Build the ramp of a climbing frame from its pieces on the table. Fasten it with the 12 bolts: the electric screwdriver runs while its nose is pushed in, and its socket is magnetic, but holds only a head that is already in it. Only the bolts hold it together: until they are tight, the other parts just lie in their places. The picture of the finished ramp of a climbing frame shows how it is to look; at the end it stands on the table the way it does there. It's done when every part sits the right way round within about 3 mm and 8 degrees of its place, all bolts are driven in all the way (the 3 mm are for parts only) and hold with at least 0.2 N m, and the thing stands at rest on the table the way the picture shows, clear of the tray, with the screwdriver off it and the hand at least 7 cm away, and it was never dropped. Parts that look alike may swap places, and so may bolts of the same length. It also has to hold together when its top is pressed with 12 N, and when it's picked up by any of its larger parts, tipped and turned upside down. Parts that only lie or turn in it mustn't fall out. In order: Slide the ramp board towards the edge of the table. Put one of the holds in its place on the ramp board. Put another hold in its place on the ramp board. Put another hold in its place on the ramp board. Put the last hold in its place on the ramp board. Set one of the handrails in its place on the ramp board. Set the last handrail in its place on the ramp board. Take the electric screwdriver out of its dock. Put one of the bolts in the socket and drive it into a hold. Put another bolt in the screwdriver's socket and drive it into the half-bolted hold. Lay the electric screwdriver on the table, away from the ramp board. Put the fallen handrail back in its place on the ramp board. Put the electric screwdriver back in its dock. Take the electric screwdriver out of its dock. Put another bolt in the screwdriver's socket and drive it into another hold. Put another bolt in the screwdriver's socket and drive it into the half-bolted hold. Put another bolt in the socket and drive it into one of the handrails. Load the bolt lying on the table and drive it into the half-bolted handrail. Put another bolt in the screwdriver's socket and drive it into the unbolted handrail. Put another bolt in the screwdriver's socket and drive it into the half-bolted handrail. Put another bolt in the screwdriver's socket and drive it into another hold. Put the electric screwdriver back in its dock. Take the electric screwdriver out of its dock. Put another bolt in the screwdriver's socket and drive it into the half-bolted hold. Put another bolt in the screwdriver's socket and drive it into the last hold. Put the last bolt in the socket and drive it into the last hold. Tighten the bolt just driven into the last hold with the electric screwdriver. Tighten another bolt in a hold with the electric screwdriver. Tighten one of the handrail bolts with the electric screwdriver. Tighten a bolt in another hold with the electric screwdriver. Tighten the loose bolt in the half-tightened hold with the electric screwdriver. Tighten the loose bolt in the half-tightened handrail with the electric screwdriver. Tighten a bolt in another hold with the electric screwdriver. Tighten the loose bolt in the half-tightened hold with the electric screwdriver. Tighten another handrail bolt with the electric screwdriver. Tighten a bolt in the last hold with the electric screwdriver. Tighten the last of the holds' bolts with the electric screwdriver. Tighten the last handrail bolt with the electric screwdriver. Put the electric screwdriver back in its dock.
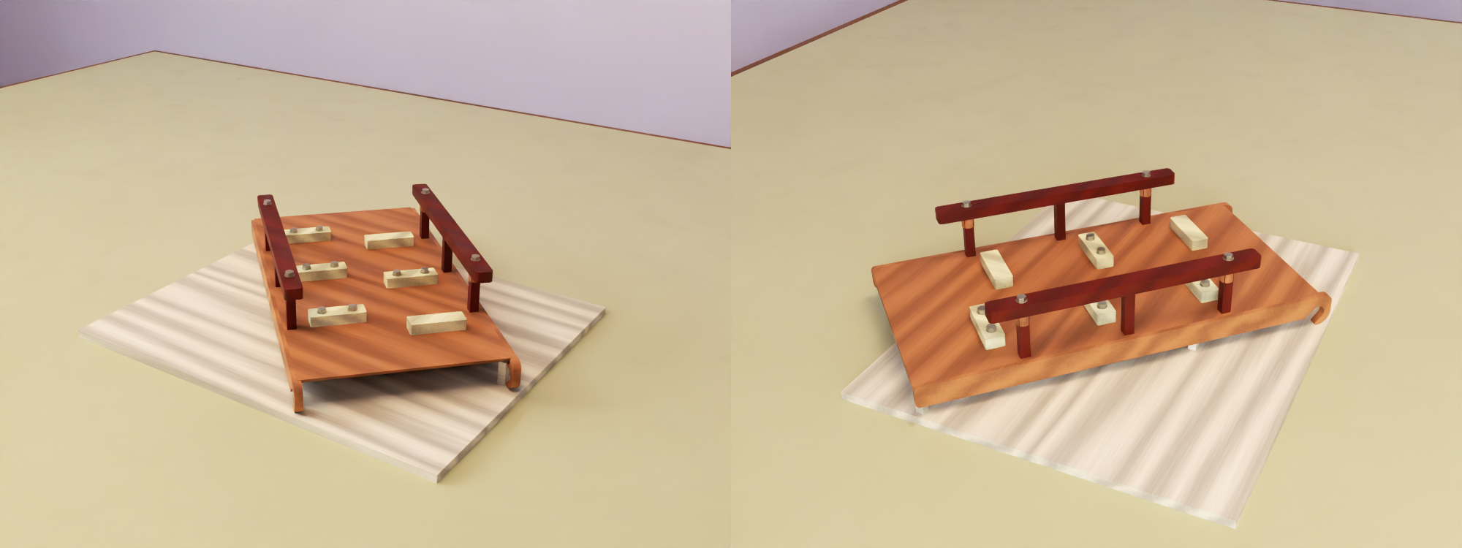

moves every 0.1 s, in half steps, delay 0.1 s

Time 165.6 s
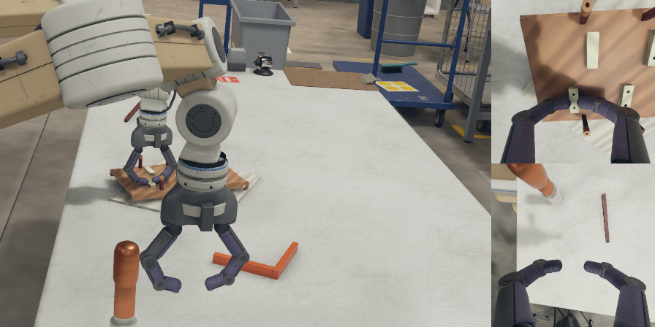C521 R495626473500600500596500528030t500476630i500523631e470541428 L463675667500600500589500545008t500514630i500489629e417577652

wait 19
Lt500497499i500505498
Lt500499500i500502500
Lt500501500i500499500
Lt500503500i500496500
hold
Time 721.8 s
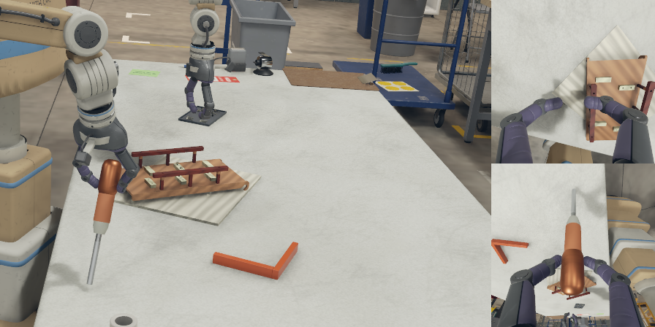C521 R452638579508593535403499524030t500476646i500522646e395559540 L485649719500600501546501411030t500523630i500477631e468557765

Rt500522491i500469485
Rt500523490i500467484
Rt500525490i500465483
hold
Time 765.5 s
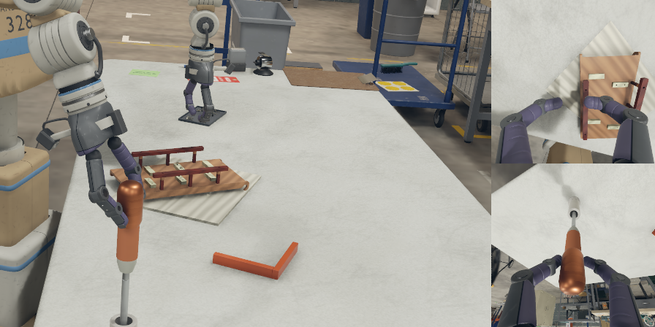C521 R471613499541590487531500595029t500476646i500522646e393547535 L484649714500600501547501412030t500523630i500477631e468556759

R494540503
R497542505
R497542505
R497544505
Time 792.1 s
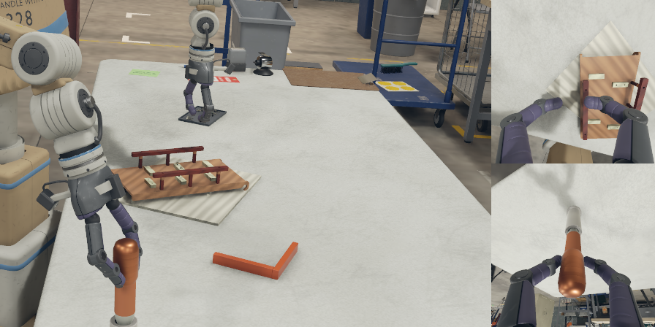C521 R470635499540591487530500595029t500476645i500522645e394558533 L484649714500600501547501412030t500523630i500477631e468556759

R497420505
R497412505
R499410504
R499414504
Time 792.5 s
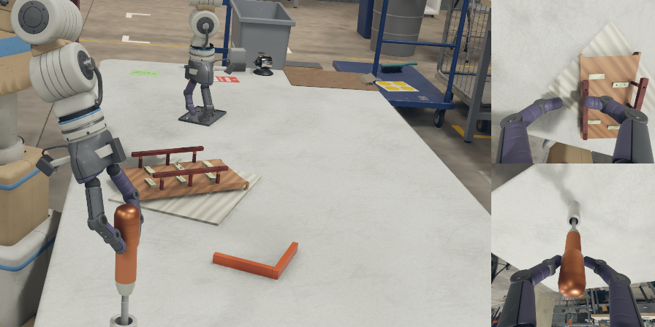C521 R470620499540591487530500595029t500476645i500522645e393550534 L484649714500600501547501412030t500523630i500477631e468556759

R499422504
R499440504
R499462504
R497480505
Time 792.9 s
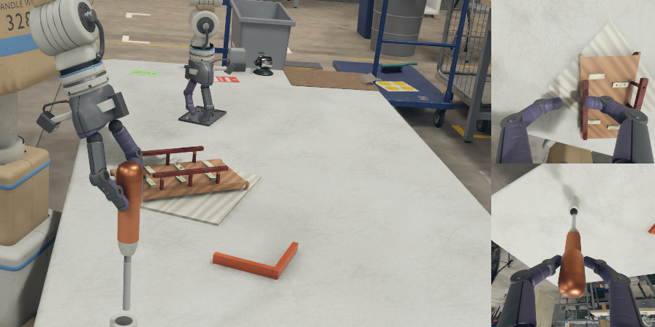C521 R471606499540591487530500595029t500476645i500522645e396543537 L484649714500600501547501412030t500523630i500477631e468556759

hold
Ri500467485
hold
hold
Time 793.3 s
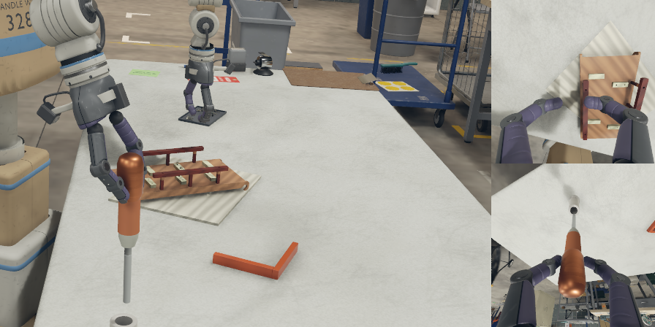C521 R471604499540591487530500595029t500476645i500522645e396542538 L484649714500600501547501412030t500523630i500477631e468556759

hold
Ri500466484
hold
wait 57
B499503500
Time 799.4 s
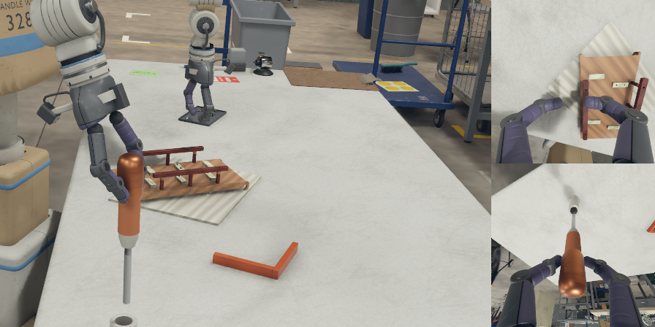C521 R471604499540591487530500595029t500476645i500522646e396542538 L484649714500600501547501412030t500523630i500477631e468556759

B496511500
R497494507 B493521500
B489531500
B485540500
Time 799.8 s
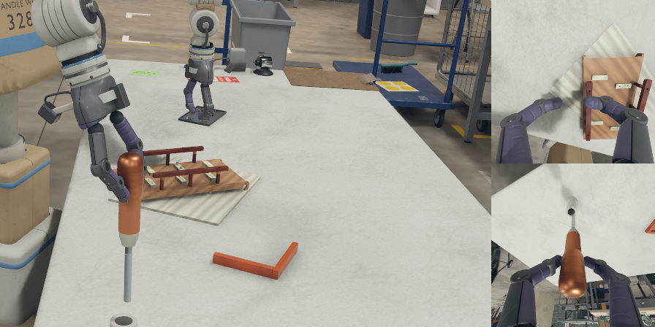C521 R470604501540591488530500595029t500476645i500522646e396542542 L484649716500600501547501412030t500523630i500477631e468556764

B483547499
B481554499
B479559500
B478563500
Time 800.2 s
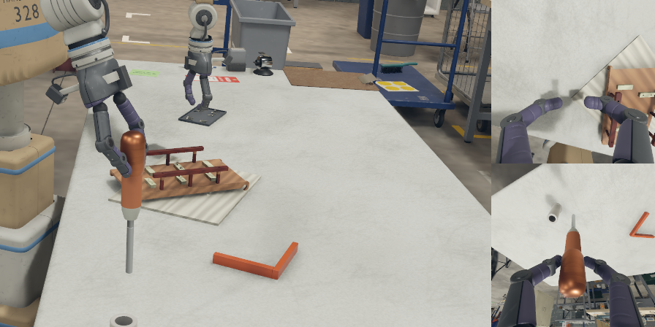C521 R468604523540591487530500595029t500476645i500522646e394542562 L482649738500600501547501412030t500523630i500477631e466556784

B478563500
B477563500
B477562500
B479558499
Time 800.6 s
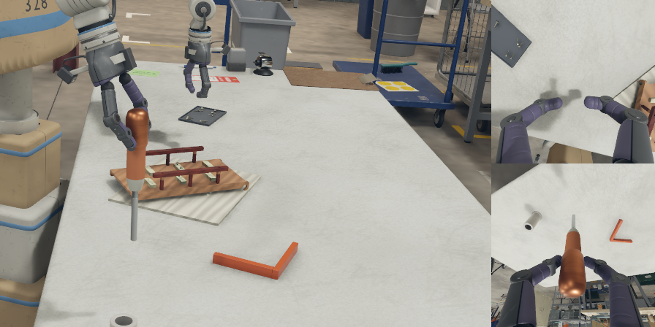C521 R467604550540591487531500595029t500476645i500522646e392542589 L481650765500600501547501412030t500523630i500477631e464556811

B482551499
B484544500
B487536500
B491526500
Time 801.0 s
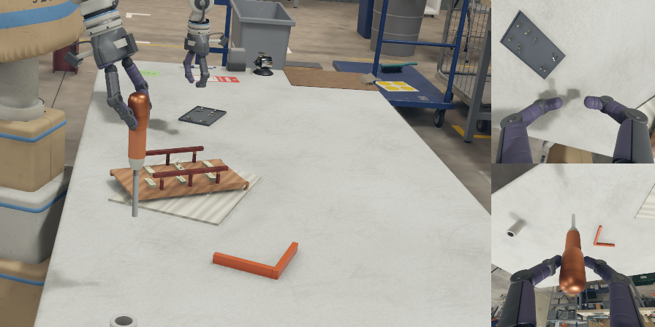C521 R464604571540591487531500595029t500476645i500522646e390542612 L479650786500600501547501412030t500523630i500477631e462556833

B494516500
hold
hold
hold
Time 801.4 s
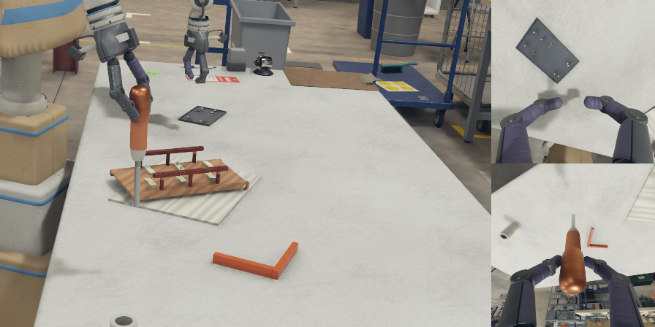C521 R464604582540591487531500595029t500476645i500522646e389542620 L478650797500600501547501412030t500523630i500477631e462556841

hold
hold
hold
hold
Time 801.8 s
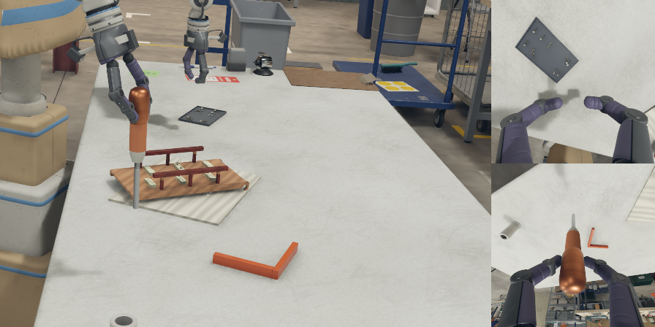C521 R464604581540591487531500595029t500476645i500522646e389542620 L478649796500600501547501412030t500523630i500477631e462556841

hold
hold
hold
hold
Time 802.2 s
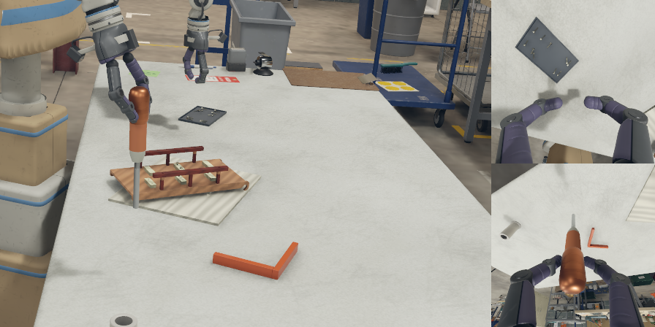C521 R463604581540591487531500595029t500476645i500522646e389542620 L478649796500600501547501412030t500523630i500477631e462556841

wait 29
L499498504500502500500
L500500512500510500500
L501504526500522500500
L502510542498538500500
L505518558498556500500
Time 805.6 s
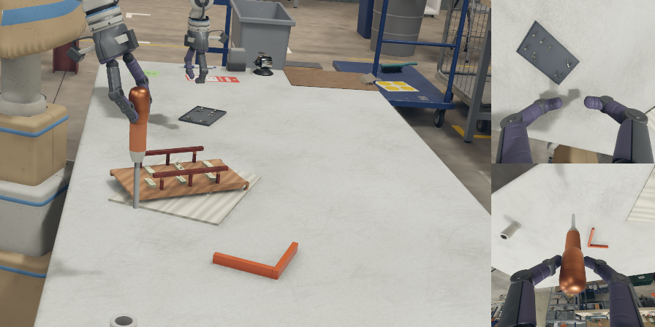C521 R464604581540591487531500595029t500476645i500522646e389542620 L478650797500600501542501409030t500523630i500477631e461556843

L508522572498568500500
L507524578500572500500
L505520570500566498500
L504516554500554498500
